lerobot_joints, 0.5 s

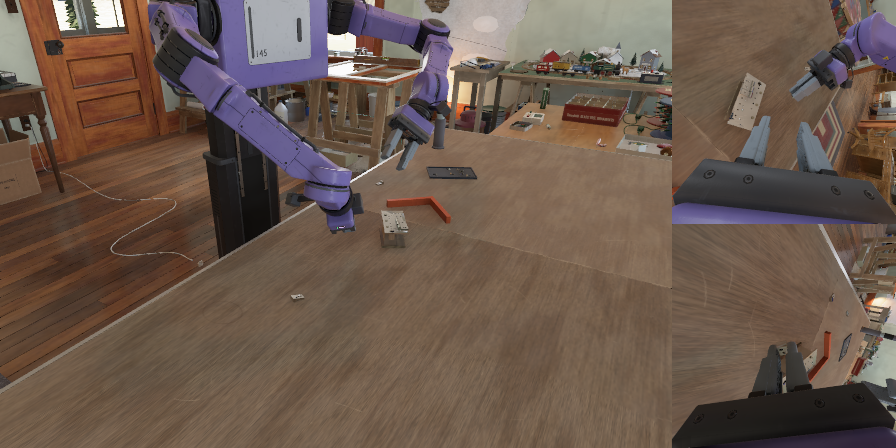R joints 82 27 55 60 -4 -77 -23, 507 -117 74, -36 59 -72, -61 43 67, 12. L joints 70 53 87 107 94 38 2, 486 51 176, 14 -74 -66, -48 -63 61, 38. Torso joints 817. Base. Camera 1161 -746 524, -66 60 -45, 67 74 0
{"right_j1.pos": 81.8, "right_j2.pos": 27.1, "right_j3.pos": 55.3, "right_j4.pos": 60.4, "right_j5.pos": -4.2, "right_j6.pos": -76.5, "right_j7.pos": -23.1, "right_grip.pos": 13, "left_j1.pos": 70.4, "left_j2.pos": 52.8, "left_j3.pos": 86.7, "left_j4.pos": 107.1, "left_j5.pos": 94.4, "left_j6.pos": 38.3, "left_j7.pos": 1.8, "left_grip.pos": 40, "t1.pos": 817.0, "forward.pos": 0.0, "left.pos": 0.0, "turn_left.pos": 0.0}

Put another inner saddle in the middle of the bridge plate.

{"right_j1.pos": 75.0, "right_j2.pos": 23.4, "right_j3.pos": 59.2, "right_j4.pos": 49.2, "right_j5.pos": 13.5, "right_j6.pos": -90.4, "right_j7.pos": -8.6, "right_grip.pos": 0, "left_j1.pos": 68.9, "left_j2.pos": 51.1, "left_j3.pos": 86.8, "left_j4.pos": 106.1, "left_j5.pos": 94.7, "left_j6.pos": 35.6, "left_j7.pos": 2.8, "left_grip.pos": 40, "t1.pos": 817.0, "forward.pos": 0.0, "left.pos": 0.0, "turn_left.pos": 0.0}
